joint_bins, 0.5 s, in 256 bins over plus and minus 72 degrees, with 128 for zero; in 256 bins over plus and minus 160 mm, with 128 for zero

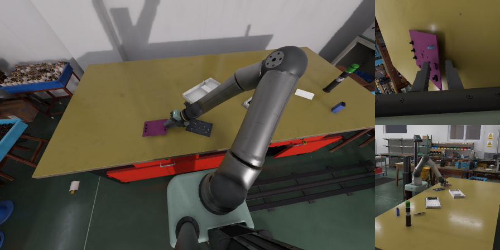R joints 41 45 50 132 60 22 -54, 425 188 27, 8 78 -62, -7 -61 -79, 26. Torso joints 405. Base. Camera 2 138 644, 55 -9 -83, -16 -99 0

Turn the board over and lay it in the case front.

125 119 131 127 129 132 137 27 128 128 128 128
